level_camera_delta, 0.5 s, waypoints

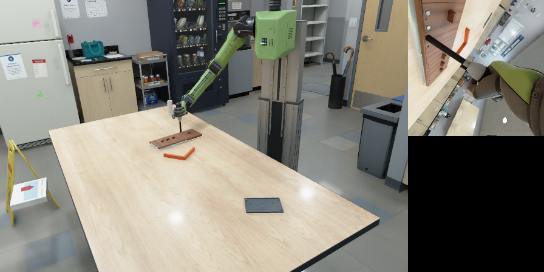R -234 624 1801, -85 5 -52, 52 3 -85, 0, tips 35 64 102, 20 38 68, 5 37 67, -9 34 61. Base. Camera 778, -2 40 92, 100 4 0

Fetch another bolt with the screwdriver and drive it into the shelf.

R501498501499500500500t500501499i501507490m501508490r499510492 B500500500
